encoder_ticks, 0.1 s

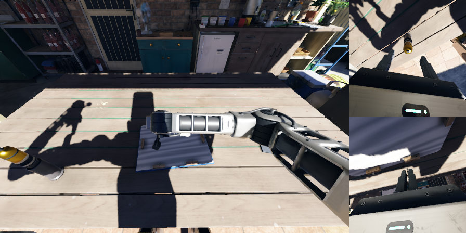R joints 64 8 -90 98 -157 84 -92, 471 67 69, 65 11 -75, -10 99 7, 6. L joints 124 105 -99 120 -86 115 -27, 257 461 242, 0 0 -100, -69 -72 0, 68. Torso joints 370. Base. Head 1 47. Camera 120 2 483, 68 1 -73, 2 -100 0
2774,2142,1029,3167,262,3002,1002,6,3455,3244,925,3414,1075,3356,1740,68,370,0,0,2048,2059,2583

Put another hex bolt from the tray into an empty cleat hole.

2804,2089,961,3106,260,2977,1028,0,3455,3245,925,3414,1076,3356,1740,68,370,0,0,2048,2059,2582
